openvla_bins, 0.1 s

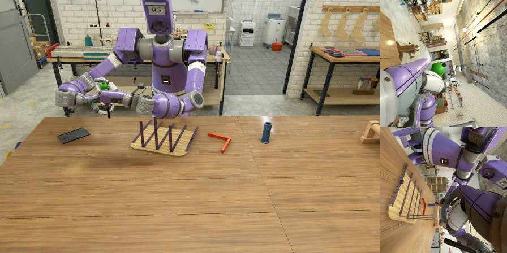R -373 -71 1260, 78 63 -3, 55 -66 51, 0, tips 17 39 106, 20 51 108, 7 45 63, -10 43 56. L -377 -191 1086, -60 -71 37, 78 -41 47, 0, tips 35 -64 103, 20 -38 68, 6 -37 67, -9 -34 61. Base. Camera 1547, 2 -86 -50

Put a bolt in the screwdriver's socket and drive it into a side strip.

128 128 127 128 128 128 0 128 128 128 128 128 128 128 128 128 128 128 128 128 128 128 128 128 128 0 128 128 128 128 128 128 128 128 128 128 128 128 128 128 128
